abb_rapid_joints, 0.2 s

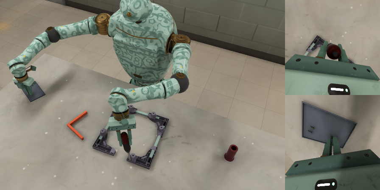R joints 94 58 -82 61 -126 102 143, 591 -510 26, 0 0 -100, -13 99 0, 7. L joints 111 24 -87 70 100 -113 109, 716 225 177, 38 32 -87, 50 -86 -9, 32. Torso joints 183. Base. Camera 1201 548 1134, -60 -30 -74, -44 90 0
T_ROB_R: MoveAbsJ [93.7,58.5,-82.0,61.1,-126.0,102.2,143.0], vmax, fine, tool0;
T_ROB_R: g_MoveTo 6.5;
T_ROB_L: MoveAbsJ [111.0,24.3,-87.4,69.6,100.1,-113.3,109.3], vmax, fine, tool0;
T_ROB_L: g_MoveTo 31.6;
Set_torso [183.4];
Set_base [0.0,0.0,0.0];

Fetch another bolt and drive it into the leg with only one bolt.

T_ROB_R: MoveAbsJ [92.5,58.3,-80.9,60.6,-126.1,101.4,148.7], vmax, fine, tool0;
T_ROB_R: g_MoveTo 8.3;
T_ROB_L: MoveAbsJ [111.7,18.4,-91.1,66.8,99.8,-118.3,112.8], vmax, fine, tool0;
T_ROB_L: g_MoveTo 21.6;
